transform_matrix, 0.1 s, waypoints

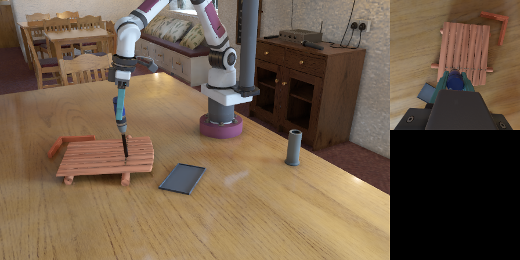R 424 101 188, 17 -8 -98, -35 -94 2, 30. Camera 664 1038 550, -43 -81 -41, -88 47 -1
matrix: 0.921 -0.349 0.170 0.424 -0.340 -0.937 -0.084 0.101 0.189 0.020 -0.982 0.188; gripper: 0.030

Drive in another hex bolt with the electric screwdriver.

matrix: 0.918 -0.352 0.181 0.426 -0.344 -0.936 -0.077 0.100 0.197 0.008 -0.980 0.181; gripper: 0.020
